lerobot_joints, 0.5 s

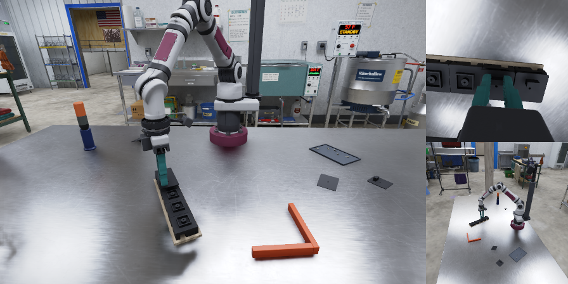R joints 24 45 92 -13 50 26, 409 -179 812, -1 0 -100, -89 -46 1, 17. Camera 896 -5 1137, -91 -7 -40, -7 100 -1
{"j1.pos": 23.6, "j2.pos": 45.4, "j3.pos": 91.5, "j4.pos": -13.4, "j5.pos": 50.3, "j6.pos": 26.2, "grip.pos": 21}

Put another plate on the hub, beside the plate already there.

{"j1.pos": 23.7, "j2.pos": 45.8, "j3.pos": 92.0, "j4.pos": -13.1, "j5.pos": 49.3, "j6.pos": 26.4, "grip.pos": 15}
